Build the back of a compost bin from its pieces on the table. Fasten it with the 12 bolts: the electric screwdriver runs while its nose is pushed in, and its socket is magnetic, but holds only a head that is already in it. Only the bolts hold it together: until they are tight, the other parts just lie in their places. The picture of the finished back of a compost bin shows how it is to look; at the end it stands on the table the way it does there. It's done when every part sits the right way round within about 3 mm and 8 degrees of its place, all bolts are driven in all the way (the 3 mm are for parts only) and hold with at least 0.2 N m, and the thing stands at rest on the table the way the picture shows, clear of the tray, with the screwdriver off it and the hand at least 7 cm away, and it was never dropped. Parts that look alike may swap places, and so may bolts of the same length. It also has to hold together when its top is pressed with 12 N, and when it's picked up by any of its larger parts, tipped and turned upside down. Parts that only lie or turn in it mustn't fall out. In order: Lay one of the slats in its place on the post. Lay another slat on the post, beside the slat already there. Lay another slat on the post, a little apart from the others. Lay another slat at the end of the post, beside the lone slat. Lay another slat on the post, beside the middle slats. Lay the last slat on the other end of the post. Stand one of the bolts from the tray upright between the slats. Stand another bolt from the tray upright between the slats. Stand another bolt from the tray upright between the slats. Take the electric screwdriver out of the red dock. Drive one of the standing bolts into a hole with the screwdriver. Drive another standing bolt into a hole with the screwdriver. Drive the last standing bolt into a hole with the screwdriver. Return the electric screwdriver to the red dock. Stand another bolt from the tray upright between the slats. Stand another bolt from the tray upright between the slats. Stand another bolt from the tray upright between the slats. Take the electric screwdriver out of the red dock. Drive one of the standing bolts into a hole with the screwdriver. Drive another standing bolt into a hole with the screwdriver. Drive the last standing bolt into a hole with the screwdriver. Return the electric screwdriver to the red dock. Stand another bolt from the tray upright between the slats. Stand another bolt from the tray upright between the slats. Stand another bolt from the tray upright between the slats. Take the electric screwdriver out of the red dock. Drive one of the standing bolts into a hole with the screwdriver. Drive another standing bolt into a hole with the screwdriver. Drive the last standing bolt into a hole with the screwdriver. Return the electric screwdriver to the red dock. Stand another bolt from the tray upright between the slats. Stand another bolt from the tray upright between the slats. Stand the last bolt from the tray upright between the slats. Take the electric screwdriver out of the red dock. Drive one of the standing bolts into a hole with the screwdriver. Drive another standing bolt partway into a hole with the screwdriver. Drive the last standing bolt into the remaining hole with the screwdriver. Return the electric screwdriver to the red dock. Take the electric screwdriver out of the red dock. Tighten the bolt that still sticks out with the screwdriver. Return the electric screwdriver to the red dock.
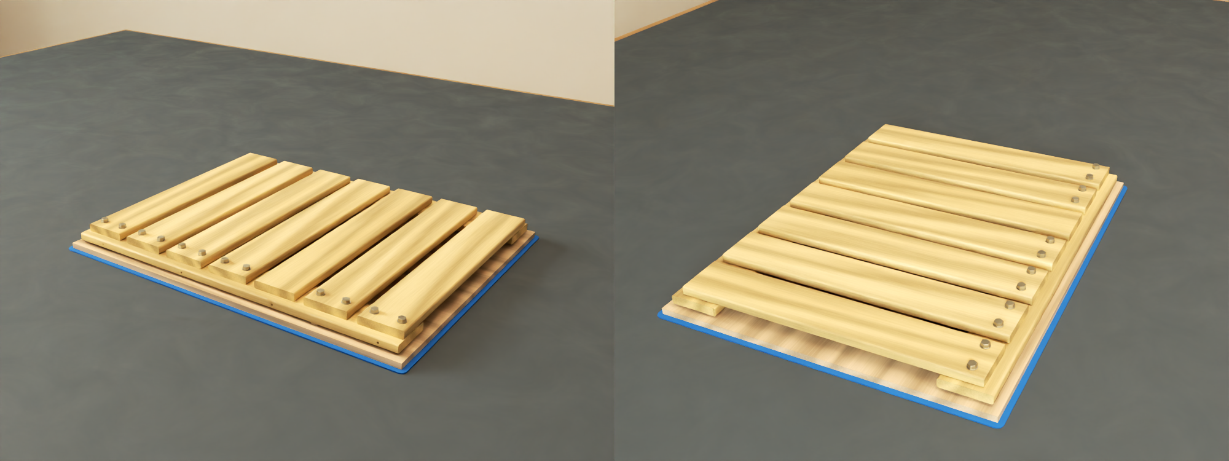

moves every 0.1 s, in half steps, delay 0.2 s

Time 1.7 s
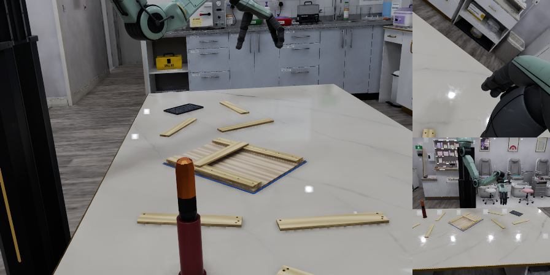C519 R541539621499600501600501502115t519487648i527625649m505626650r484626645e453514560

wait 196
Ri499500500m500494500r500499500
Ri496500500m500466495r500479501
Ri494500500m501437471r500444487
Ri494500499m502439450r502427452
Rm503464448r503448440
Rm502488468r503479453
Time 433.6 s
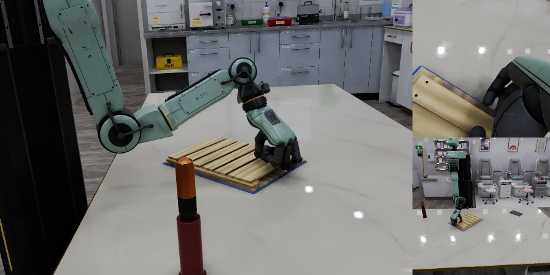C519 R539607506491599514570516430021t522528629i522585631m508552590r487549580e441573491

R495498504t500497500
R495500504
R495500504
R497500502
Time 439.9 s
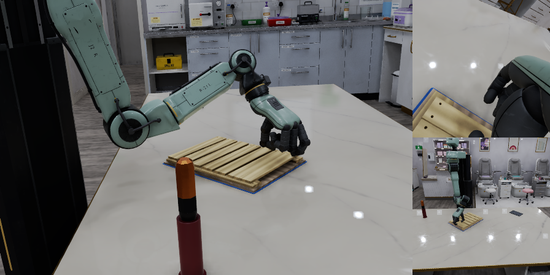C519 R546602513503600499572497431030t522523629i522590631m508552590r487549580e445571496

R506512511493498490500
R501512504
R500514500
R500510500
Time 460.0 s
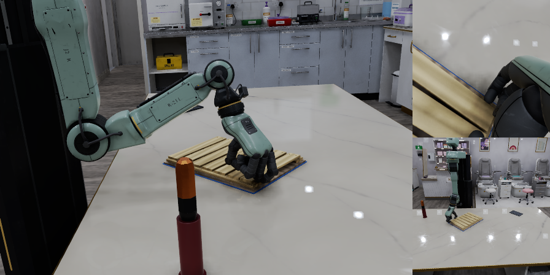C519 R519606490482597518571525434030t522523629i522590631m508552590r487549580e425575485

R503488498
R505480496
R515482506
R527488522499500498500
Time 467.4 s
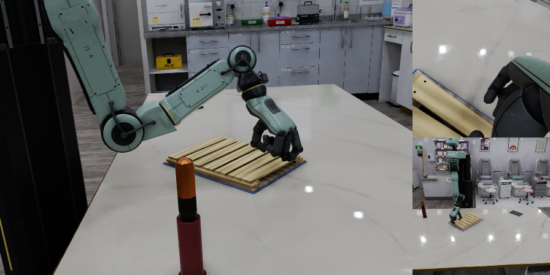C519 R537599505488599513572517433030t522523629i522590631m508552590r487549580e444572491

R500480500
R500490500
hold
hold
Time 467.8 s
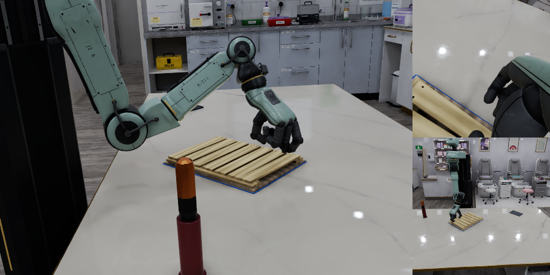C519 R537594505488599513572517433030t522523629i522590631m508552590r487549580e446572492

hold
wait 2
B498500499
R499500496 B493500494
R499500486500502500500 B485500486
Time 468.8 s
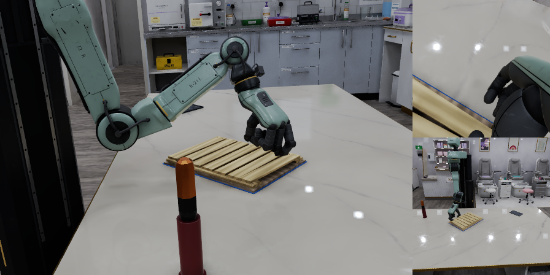C519 R529594497489598514566518427030t522523629i522590631m508552590r487549580e436572493

R496500478500506500500 B449502456
R497500480 B444502455
R498498487499502498500 B442503452
R497498490497502500500 B440503450
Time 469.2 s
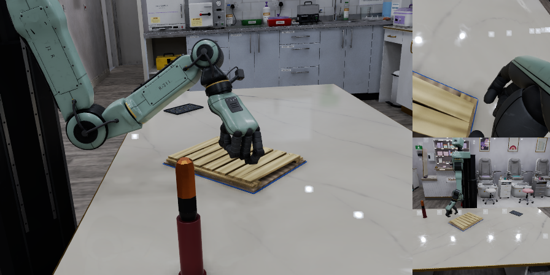C519 R508594488491598516553518417030t522523629i522590631m508552590r487549580e416572500

R497500492498502501500 B440503452
B441503453
R501500502500500500500 B444503454
R505500506 B447502458
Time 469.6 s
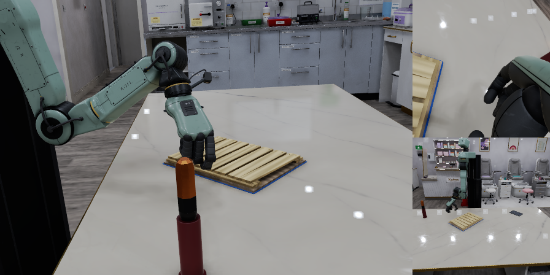C519 R483594484494599516538517409030t522523629i522590631m508552590r487549580e394572512

R506500511500498500500 B452502463
R508500514500496500500 B459502466
R511502514500496500500 B466501472
R513502518500496500500 B473501480
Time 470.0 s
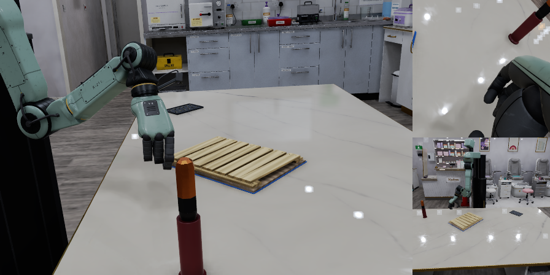C519 R464594488496599516528517406030t522523629i522590631m508552590r487549580e379572525

R514500522500494500500 B481501485
R514500522500494500500 B490501492
R515502523501494502500
R513502520501496502500
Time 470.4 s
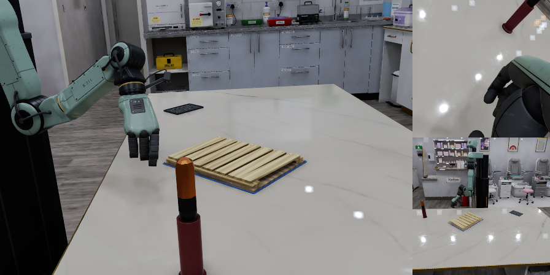C519 R459593495496599516528516405030t522523629i522590631m508552590r487549580e374572532

R508502514500496500500
hold
hold
R500500500
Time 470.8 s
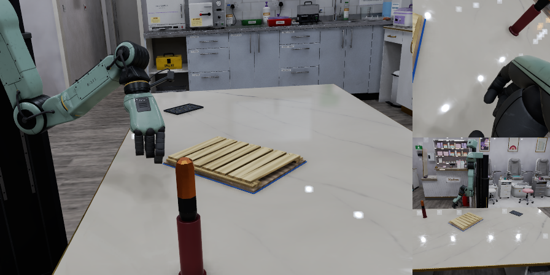C519 R461594498495599516530516406030t522523629i522590631m508552590r487549580e374572532

hold
hold
hold
hold
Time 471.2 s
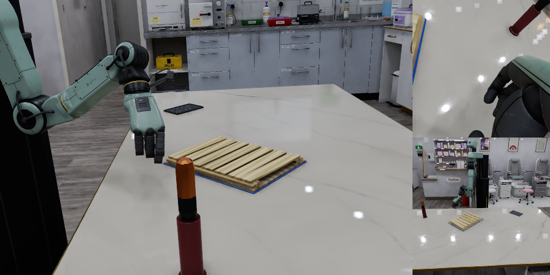C519 R461594498495599516530517406030t522523629i522590631m508552590r487549580e375571532

B500500500
hold
R500500510500496500500t500503500i500497500
R502498529499490498500t500505500i501495500
R503494553500482497500
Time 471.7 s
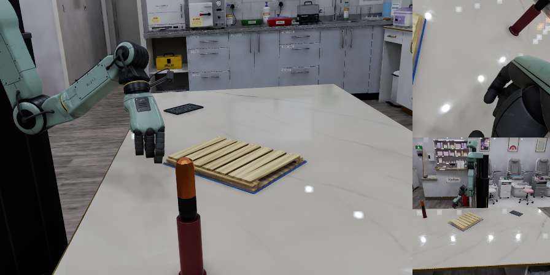C519 R461594498495599516531517406030t522523629i522590631m508552590r487549580e374572532

R504490578501474494500t500504500i501495500
R506488594501468494500t500503500i500495500
R507490598501466494500t500503500i500495500
R508490600502466496500t500503500i500495500
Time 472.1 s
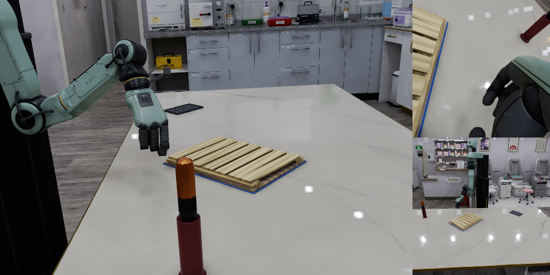C519 R461592512496599515546515412021t522528629i523584631m508552590r487549580e370573536

R506492601502464496500t500503500i501495500
R503492600504464495500t500503500i501495500
R502492599505466494500t500503500i501495500
R503490600504466495500t500503500i500495500
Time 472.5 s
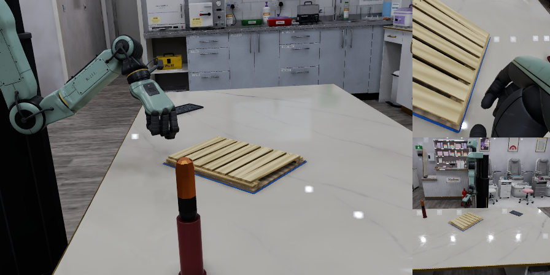C519 R463590535495599513568513428014t522532629i523577631m508552590r487549580e367573539

R506492601505464496500t500503500i500495500
R509492601505464496500t500504500i500495500
R509490598506466495500t500504500
R509488598506466495500t500504500
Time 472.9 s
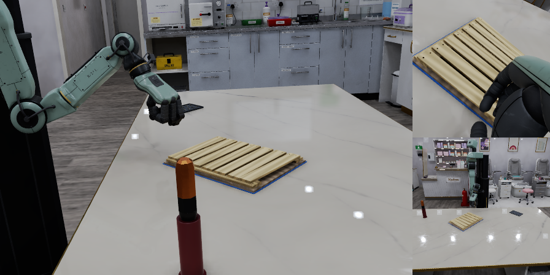C519 R463588557495599514585511449007t522536629i524571631m508552590r487549580e367573542

R508486600506464495500t500503500i500499500
R508486600506464495500t500504500
R508488597505466496500t500504500
R507490595506466498500t500501499i500498499
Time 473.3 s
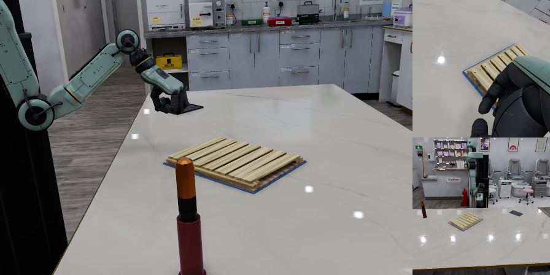C519 R465586579495599515596509474002t522540629i524569631m508552590r487549580e370572546

R507490598508464497500t500502498i501496498m500500498r500500498
R508490600508464497500t500504497i501494497m500499496r500500496
R508492600508466497500t501505497
R509494601508466497500t500501501i500503501m499500502r500499502
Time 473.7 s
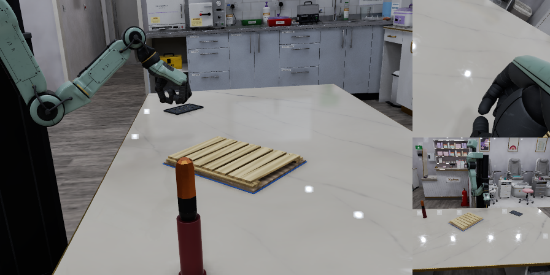C519 R466584601493598517600507501000t522543628i525566630m508552588r487549579e376570552

R509492601506466498500i499505502m500500503
R509490601506466498500r500500503
R507490602509466498500m500501501
R509492601509466498500
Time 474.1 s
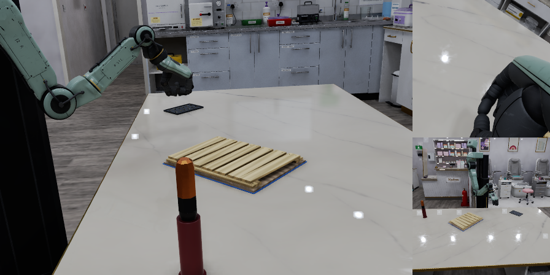C519 R468582623489598518596506527000t523545628i525567630m508552589r487548579e384566560

R511490600507466500500
R511488597507466500500
R509488594507468500500
R506492581507472500500
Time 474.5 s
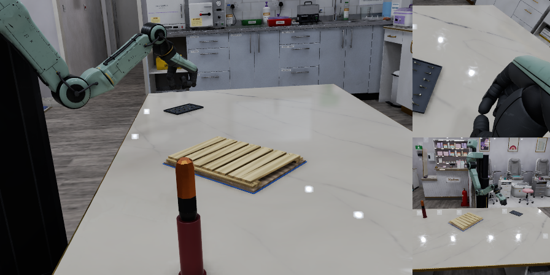C519 R469580646484597519586504552000t523545628i524568630m508553589r487549580e393559570

R506492558506480498500
R505494534504488499500
R502498513
hold
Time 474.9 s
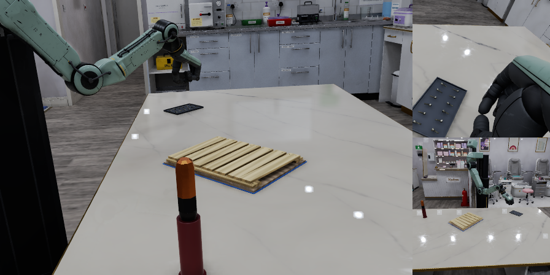C519 R470579661481596518574502567000t523545628i524568630m508553589r487549580e399553577

hold
hold
hold
hold
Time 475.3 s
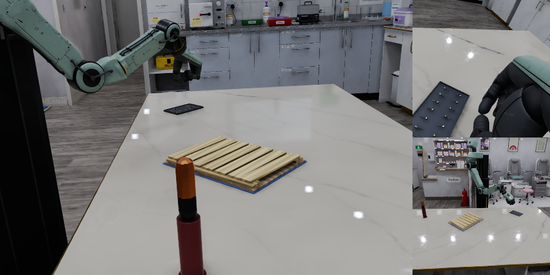C519 R470578662481596519574501568000t523545628i524568630m508553589r487549580e399553577

R500504500
R500516500e500518500
R500534500e500536500
R500544500e500548500
R500546500e500550500
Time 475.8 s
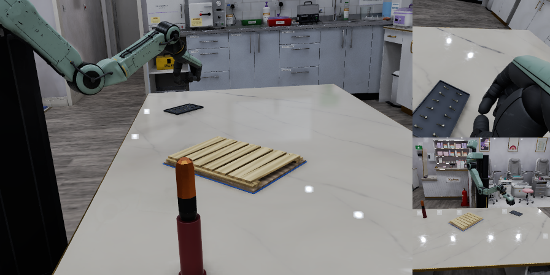C519 R470583662481596519574501568000t523545628i524568630m508553589r487549580e399557576

R500546500e500550500
R500536500e500542500
R500520500
hold
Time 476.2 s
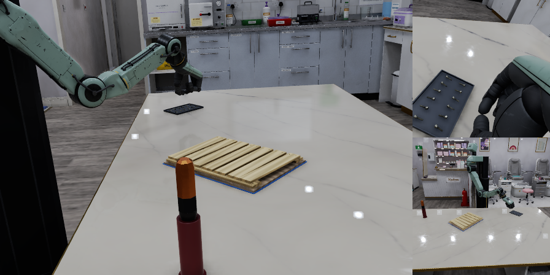C519 R470593662481596519574501568000t523545628i524568630m508553589r487549580e399567576

hold
hold
hold
hold
hold
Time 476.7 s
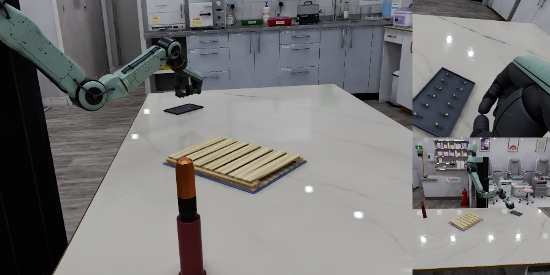C519 R470593662481596519574501568000t523545628i524568630m508553589r487549580e399568576

hold
R499508498
R499522498
R500538500
R500550500
R500548500
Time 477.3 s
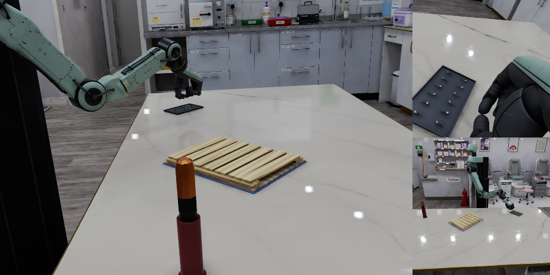C519 R470597662481596519574501568000t523545628i524568630m508553589r487549580e398568576

R502534499
R499518498
R499508498
hold
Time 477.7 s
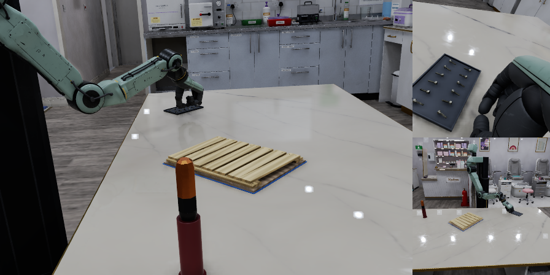C519 R470606662481596519574501568000t523545628i524568630m508553589r487549580e397570575

hold
hold
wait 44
R498488501
R499472506
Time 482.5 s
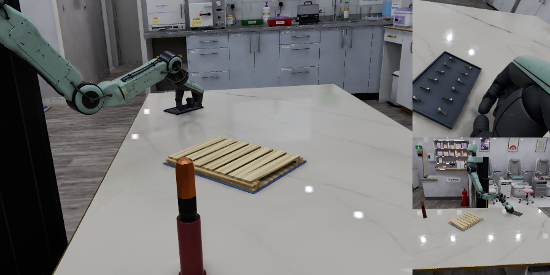C519 R470606662481596519574501568000t523545628i524568630m508553589r487549580e397570574

R496464521498502497500
R492466539496504495500
R490474560497506492500
R490486573496508491500
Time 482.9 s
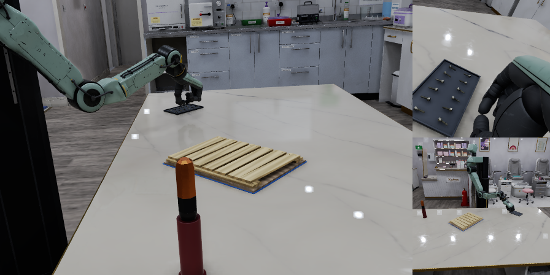C519 R470600666483597518575501566000t523545628i524568630m508553589r487549580e397568578

R490500570494506492500
R492510559494506492500
R494526548497506492500
R496542541498504494500
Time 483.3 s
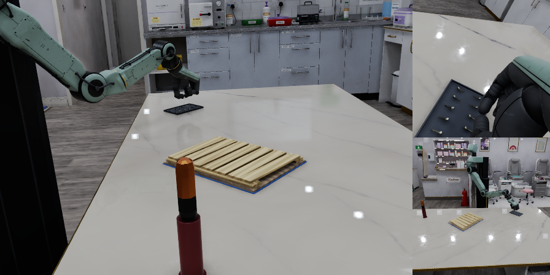C519 R468599681489598515578499563000t523545628i524568630m508553589r487549580e397562588

R495542526
R498530511500502497500
R500516503
hold
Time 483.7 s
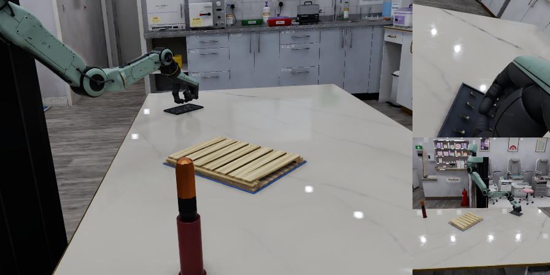C519 R468607687492599513579498561000t523545628i524568630m508553589r487549580e396560592

hold
hold
hold
hold
hold
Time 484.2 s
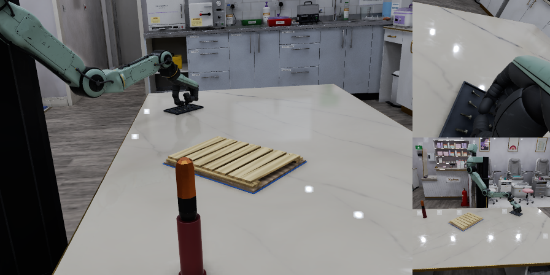C519 R468608687493599514579497561000t523545628i524568630m508553589r487549580e396560592

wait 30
R497502502500502500500
R493506508500508500500
R490508510500514500500
R488508511500518500500
R490510510500516500500
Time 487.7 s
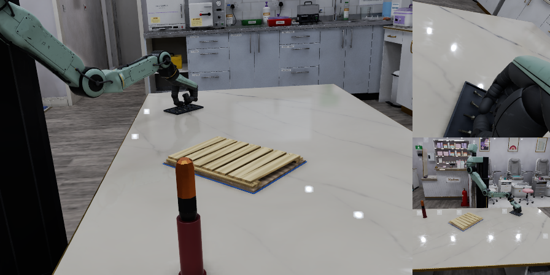C519 R466609689493599514583497556000t523545628i524568630m508553589r487549580e394560593

R493508508500510500500
R498506504
hold
hold
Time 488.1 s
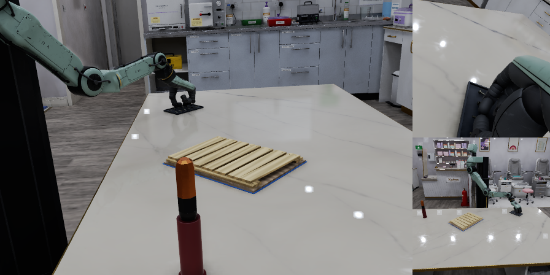C519 R465611691494599515587498549000t523545628i524568630m508553589r487549580e393560595

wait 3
R497500500
hold
R500500500
hold
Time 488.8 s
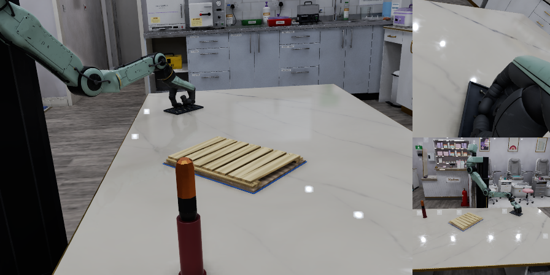C519 R465611691494599515587498549000t523545628i524568630m508553589r487549580e393560594

R500500500
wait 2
R500502500
R500506500e500510500
R500506500
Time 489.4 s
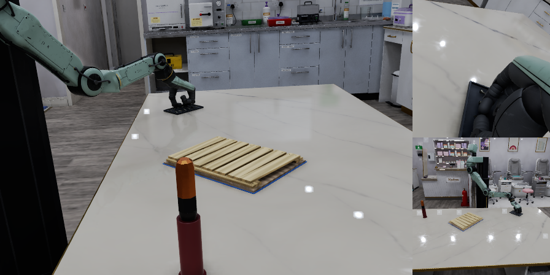C519 R465611691494599515587498549000t523545628i524568630m508553589r487549580e393560595

hold
hold
hold
Rt500500501
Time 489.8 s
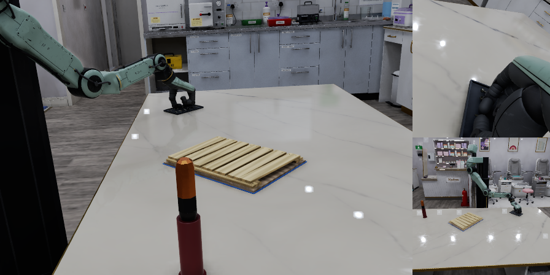C519 R465612691494599515587498549000t523545628i524568630m508553589r487549580e393561595

hold
hold
hold
Rt499499500
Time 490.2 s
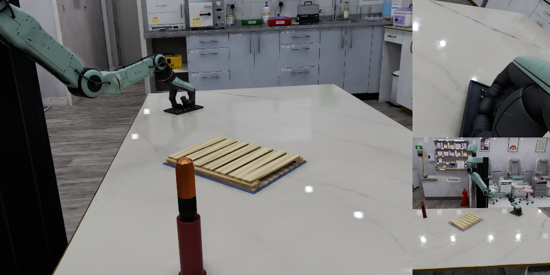C519 R465612691494599515587498549000t522545628i524568630m508553589r487549580e393561595

R500502500
hold
hold
Rt500499501
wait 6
Rt500502501i500498501
Rt500504500i501496500
Ri501495500
Rt500504500i501495500
R500502500t500501499i500498499m500500499r500500499
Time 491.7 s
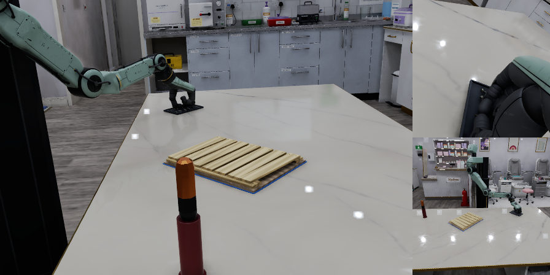C519 R465612691494599515587498549000t522548628i525565631m508553589r487549580e393561595

Rt500502499i500498498m500500496r500500496
Rt500503498i500497498
Rt500503499m500500496r500500496
R500500500m500500496r500500497
